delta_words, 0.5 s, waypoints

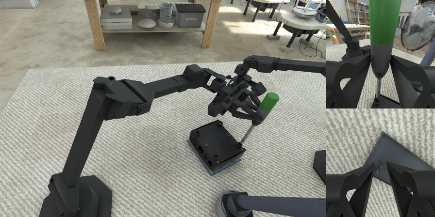R 355 588 645, -4 100 6, 74 0 67, 22. L 299 382 346, 73 14 -66, -67 -1 -74, 32. Camera 625, 3 73 68, 100 -5 0

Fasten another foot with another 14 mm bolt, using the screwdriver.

R tipaway 0 close 1 L left 1 down 8 tipaway 0 close 5
